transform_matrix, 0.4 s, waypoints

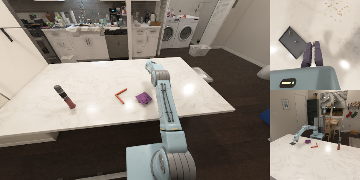R 657 -135 824, -50 -44 -74, -65 76 0, 8. Base. Camera 21 175 1397, 71 -8 -70, -12 -99 0
matrix: -0.563 -0.654 -0.505 0.657 -0.487 0.756 -0.437 -0.135 0.668 0.000 -0.745 0.824; gripper: 0.008
base: 0.000 0.000 0.000

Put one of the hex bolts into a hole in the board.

matrix: -0.784 -0.274 -0.557 0.638 -0.223 0.962 -0.161 -0.108 0.580 -0.002 -0.815 0.826; gripper: 0.000
